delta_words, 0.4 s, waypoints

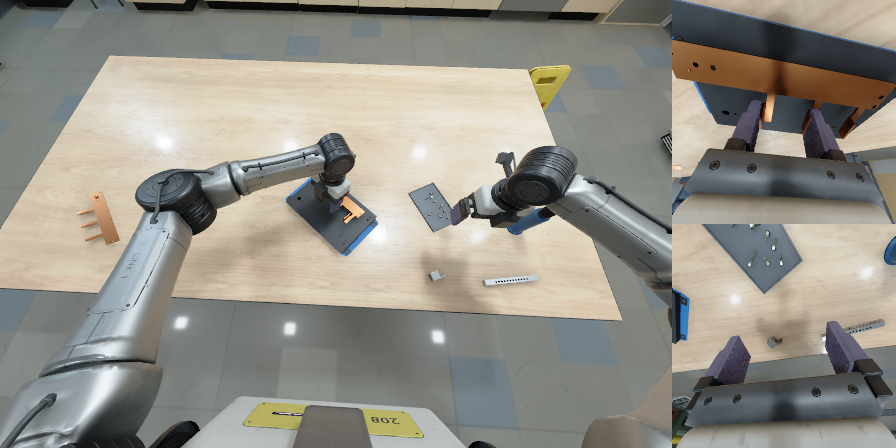R 334 487 205, 0 100 0, 100 0 -5, 94. L -24 588 305, -13 98 -14, 72 -1 -70, 53. Base. Camera 645, 0 93 36, 100 0 0

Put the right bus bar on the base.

R right 0 L down 3 tipaway 0 close 10
